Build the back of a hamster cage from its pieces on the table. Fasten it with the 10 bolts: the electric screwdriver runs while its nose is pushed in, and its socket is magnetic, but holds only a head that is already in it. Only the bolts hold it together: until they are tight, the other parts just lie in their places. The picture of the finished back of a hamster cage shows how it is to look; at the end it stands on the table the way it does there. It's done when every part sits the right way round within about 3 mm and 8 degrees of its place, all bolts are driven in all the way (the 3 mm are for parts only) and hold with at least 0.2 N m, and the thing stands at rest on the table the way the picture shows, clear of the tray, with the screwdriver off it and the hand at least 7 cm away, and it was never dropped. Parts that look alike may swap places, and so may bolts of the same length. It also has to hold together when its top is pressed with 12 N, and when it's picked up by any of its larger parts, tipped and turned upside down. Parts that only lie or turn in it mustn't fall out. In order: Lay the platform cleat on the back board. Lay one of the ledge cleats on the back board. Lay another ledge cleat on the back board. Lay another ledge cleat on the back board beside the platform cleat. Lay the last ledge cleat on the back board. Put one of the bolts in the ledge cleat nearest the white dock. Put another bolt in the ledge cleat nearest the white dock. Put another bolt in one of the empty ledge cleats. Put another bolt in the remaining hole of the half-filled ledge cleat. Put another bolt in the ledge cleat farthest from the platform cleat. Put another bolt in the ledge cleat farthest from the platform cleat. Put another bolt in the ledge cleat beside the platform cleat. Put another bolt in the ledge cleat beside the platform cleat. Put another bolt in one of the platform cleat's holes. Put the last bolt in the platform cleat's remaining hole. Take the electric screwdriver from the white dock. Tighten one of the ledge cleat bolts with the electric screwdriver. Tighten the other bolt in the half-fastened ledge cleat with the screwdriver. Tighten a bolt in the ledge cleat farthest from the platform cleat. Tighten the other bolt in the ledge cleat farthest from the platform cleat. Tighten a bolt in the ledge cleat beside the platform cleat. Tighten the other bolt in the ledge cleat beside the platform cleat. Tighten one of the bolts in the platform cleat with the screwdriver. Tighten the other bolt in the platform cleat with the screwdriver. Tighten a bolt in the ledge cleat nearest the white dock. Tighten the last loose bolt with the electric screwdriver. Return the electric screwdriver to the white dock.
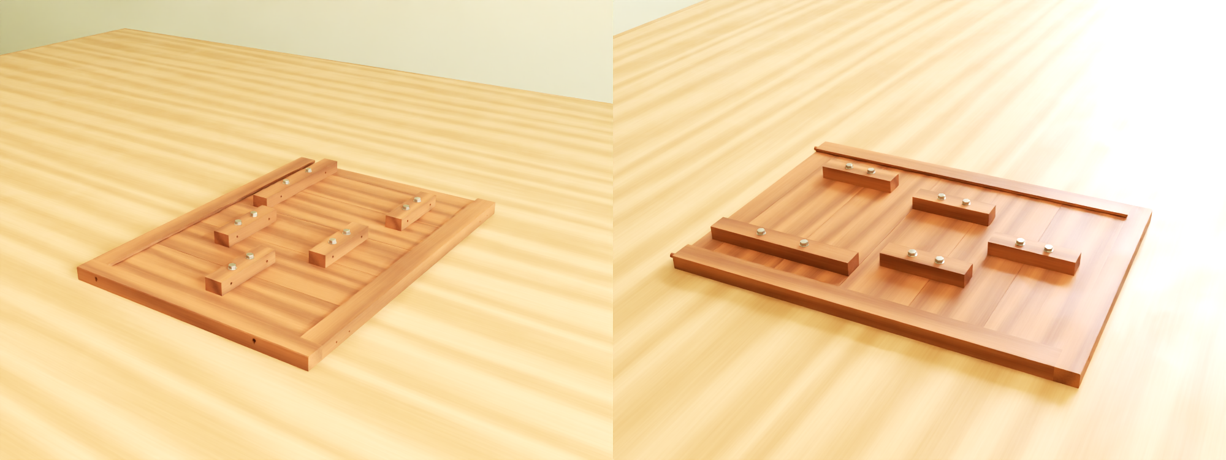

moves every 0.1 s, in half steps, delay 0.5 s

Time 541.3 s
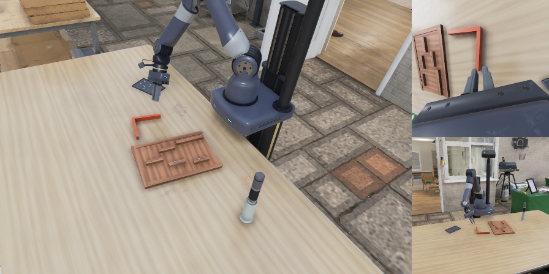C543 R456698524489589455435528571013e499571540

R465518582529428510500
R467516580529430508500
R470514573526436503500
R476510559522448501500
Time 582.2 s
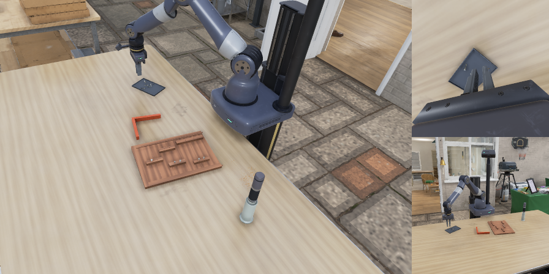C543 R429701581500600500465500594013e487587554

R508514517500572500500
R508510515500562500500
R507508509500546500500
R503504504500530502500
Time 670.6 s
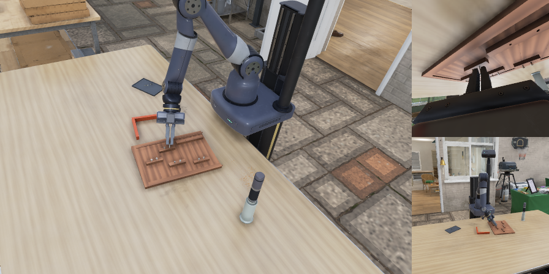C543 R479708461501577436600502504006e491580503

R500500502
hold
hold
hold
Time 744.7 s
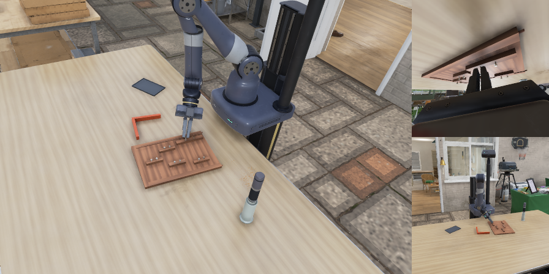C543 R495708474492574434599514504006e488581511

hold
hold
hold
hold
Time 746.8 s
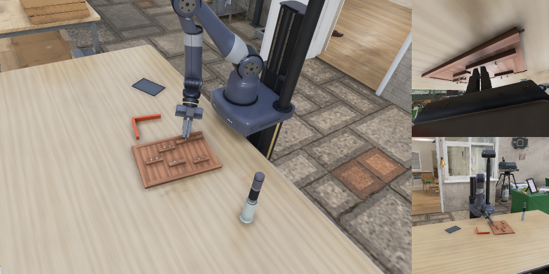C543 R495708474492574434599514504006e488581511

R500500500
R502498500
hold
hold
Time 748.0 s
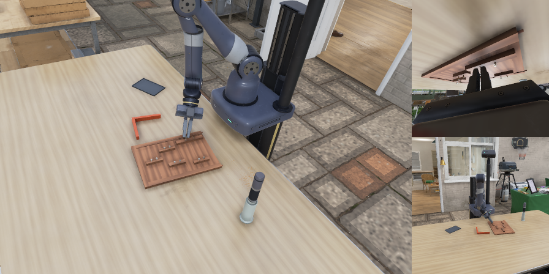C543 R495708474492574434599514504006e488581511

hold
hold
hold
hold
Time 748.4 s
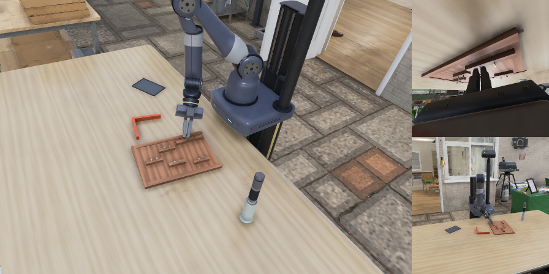C543 R495708474492574433599514504006e488581511

hold
hold
hold
hold
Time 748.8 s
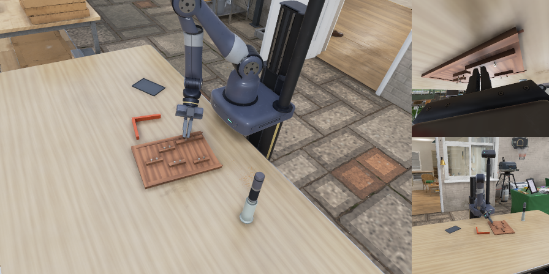C543 R495708474492574433599514504006e488581511

hold
hold
hold
hold
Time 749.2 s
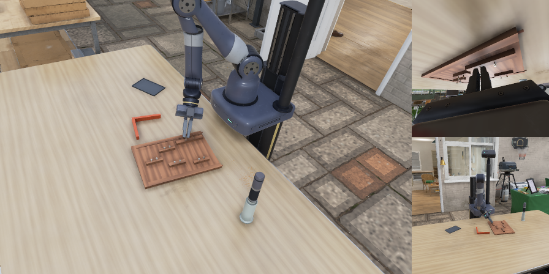C543 R495708474492574433599514504006e488581511

hold
hold
hold
hold
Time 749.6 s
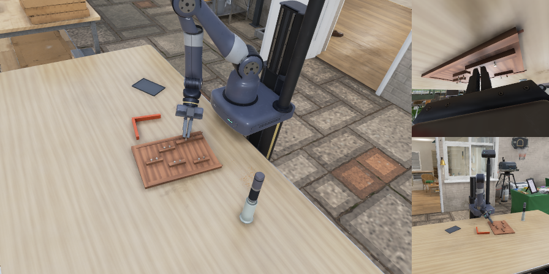C543 R495708474492574433599514504006e488581511

hold
hold
hold
hold
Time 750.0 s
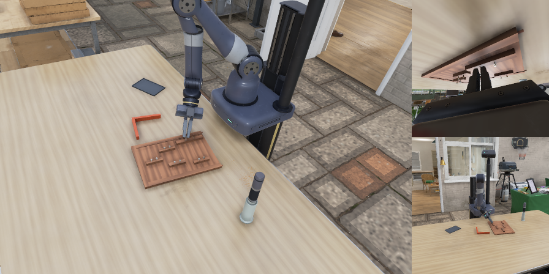C543 R495708474492574433599514504006e488581511

hold
hold
hold
hold
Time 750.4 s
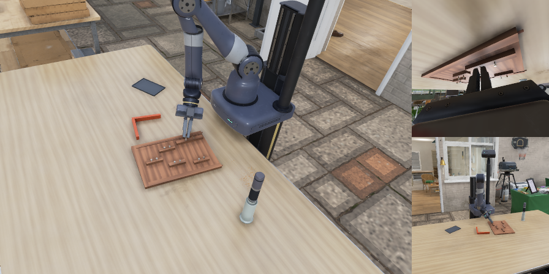C543 R495708474492574433599514504006e488581511

hold
hold
hold
hold
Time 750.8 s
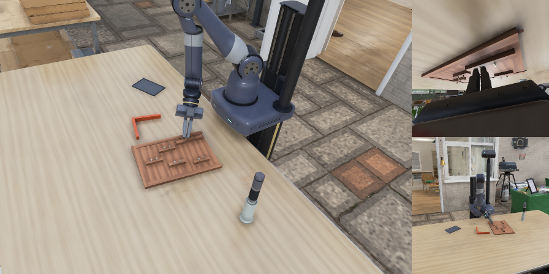C543 R495708474492574433599514504006e488581511

hold
hold
hold
hold
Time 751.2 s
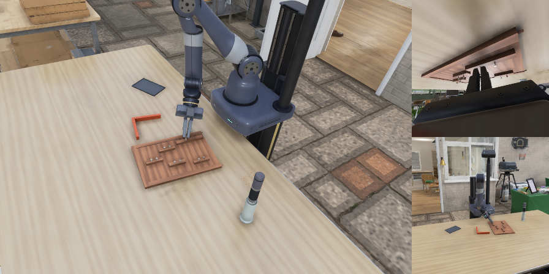C543 R495708474492574433599514504006e488581511

hold
hold
hold
hold
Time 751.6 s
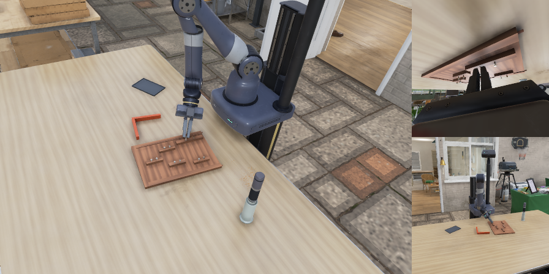C543 R495708474492574433599514504006e488581511

R500500500
hold
R500498500
R500498500
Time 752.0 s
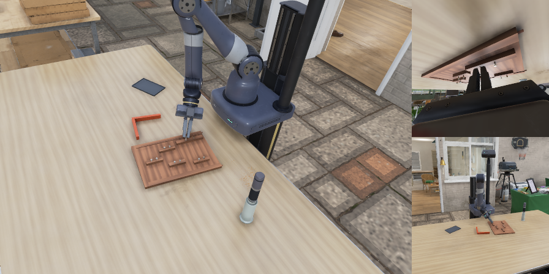C543 R495708474492574433599514504006e488581511

R500500498
R500502498
R500502500
R500504502
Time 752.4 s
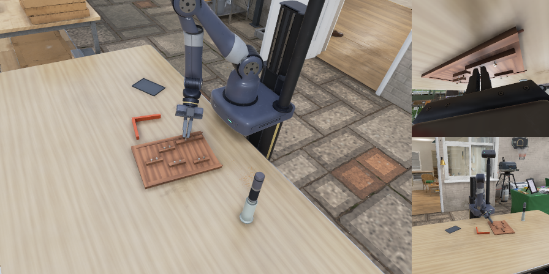C543 R495708474492575434599514504006e488581510

hold
hold
hold
hold
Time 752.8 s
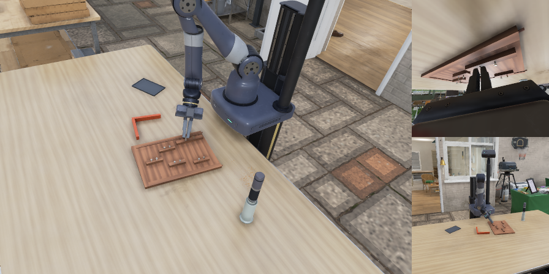C543 R495708474492575434599514504006e488581510

hold
hold
hold
hold
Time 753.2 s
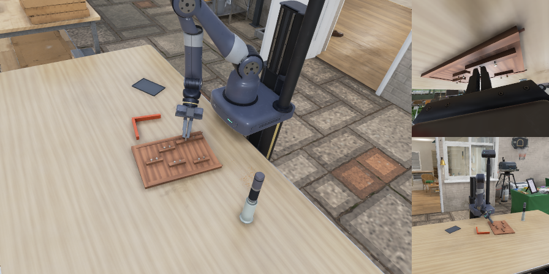C543 R495708474492574433599514504006e488581510

hold
hold
hold
hold
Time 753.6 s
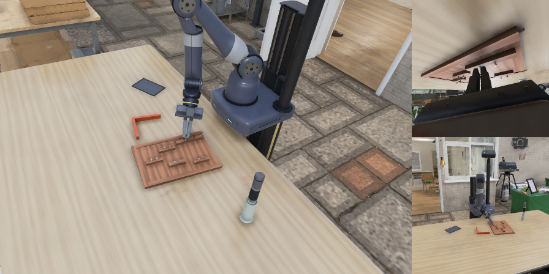C543 R495708474492574433599514504006e488581510

hold
hold
hold
hold
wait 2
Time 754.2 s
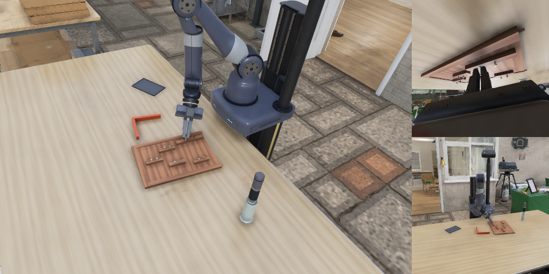C543 R495708474492574433599514504006e488581510

hold
hold
hold
hold
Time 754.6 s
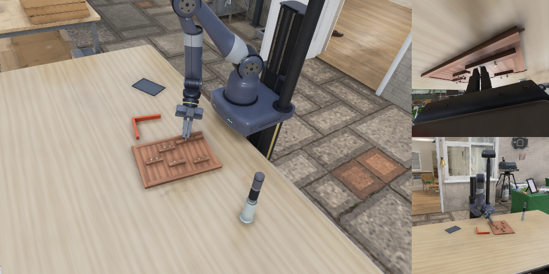C543 R495708474492574433599514504006e488581510

hold
hold
hold
hold
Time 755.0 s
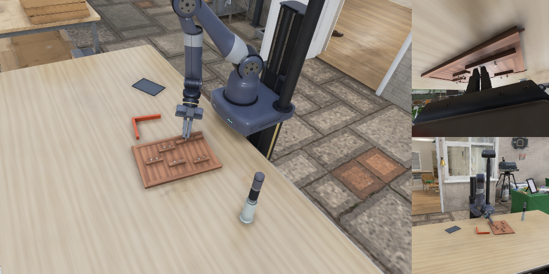C543 R495708474492574433599514504006e488581510

hold
hold
hold
hold
hold
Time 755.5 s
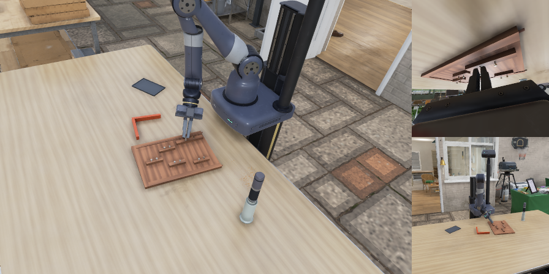C543 R495708474492574433599514504006e488581510

hold
hold
hold
hold
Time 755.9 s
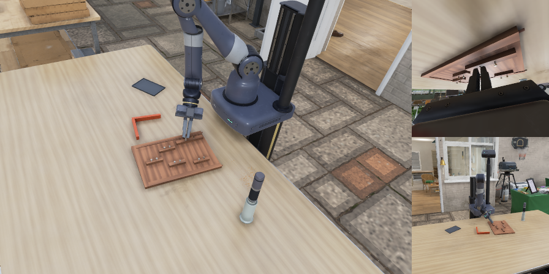C543 R495708474492574433599514504006e488581510

hold
hold
hold
hold
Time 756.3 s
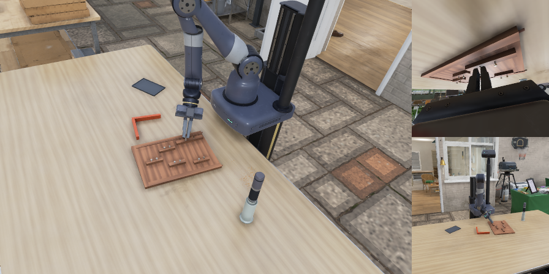C543 R495708474492574433599514504006e488581510

hold
hold
hold
hold
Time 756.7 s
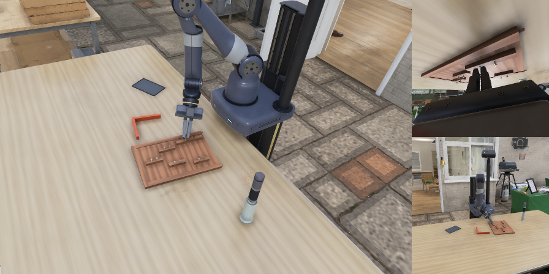C543 R495708474492574433599514504006e488581510

hold
hold
hold
hold
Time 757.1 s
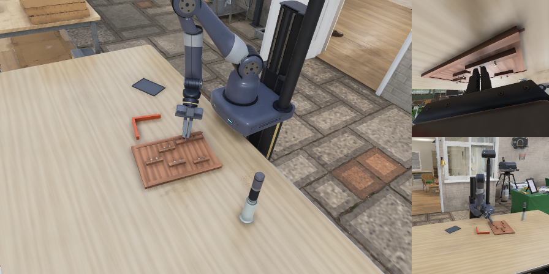C543 R495708474492574433599514504006e488581510

hold
hold
hold
hold
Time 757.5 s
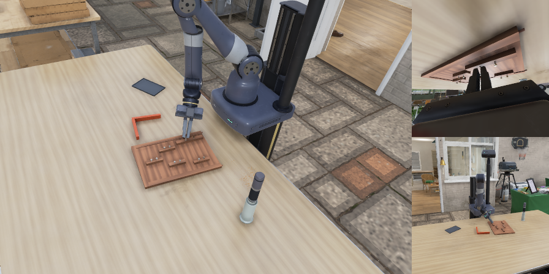C543 R495708474492574433599514504006e488581510

hold
hold
hold
hold
hold
